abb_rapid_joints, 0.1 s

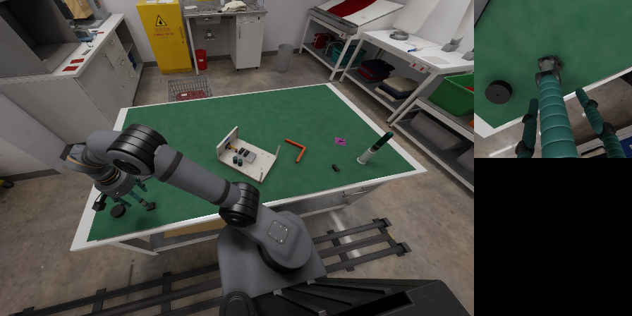R joints -44 -21 43 79 -19 68 31, 359 501 93, 0 -1 -100, 26 -97 1, 80. Torso joints 681. Base. Camera 12 153 746, 58 -13 -80, -22 -98 0
MoveAbsJ [-43.5,-21.3,43.2,79.2,-19.1,68.0,31.1], vmax, fine, tool0;
g_MoveTo 80.1;
Set_torso [681.1];
Set_base [0.0,0.0,0.0];

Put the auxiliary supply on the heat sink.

MoveAbsJ [-43.5,-21.8,43.5,79.9,-18.1,65.7,32.0], vmax, fine, tool0;
